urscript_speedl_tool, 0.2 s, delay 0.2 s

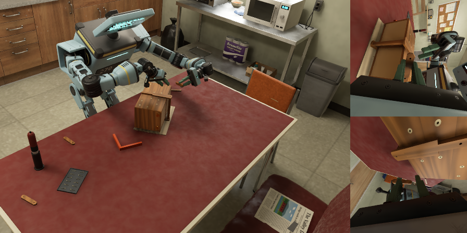R 16 930 1603, 56 74 37, -81 41 41, 35. L 122 954 1658, -80 30 -53, -42 -90 13, 18. Base. Camera 1174, 5 59 81, 100 -8 0

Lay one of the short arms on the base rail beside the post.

speedl(in_tool([-0.025, -0.041, 0.013, 0.65, -0.33, -1.35]), a=5) # right
rq_move(151) # right
speedl(in_tool([0.034, 0.026, 0.073, -1.14, 0.15, -0.60]), a=5) # left
rq_move(255) # left
set_base([0.000, 0.000, 0.00])
